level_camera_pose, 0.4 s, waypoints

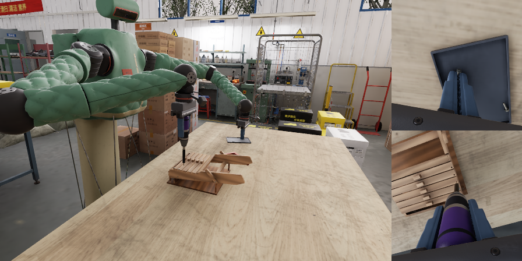R -38 264 829, 0 100 0, -45 0 -89, 34. L 316 473 1413, 0 100 0, -45 0 -89, 2. Camera 1248, 1 29 96, 100 -3 0
R490566457500600500455500411034 L579618603500600500455500411002

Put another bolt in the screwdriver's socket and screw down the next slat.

R491566457500600500455500411024 L579614603500600500455500411000
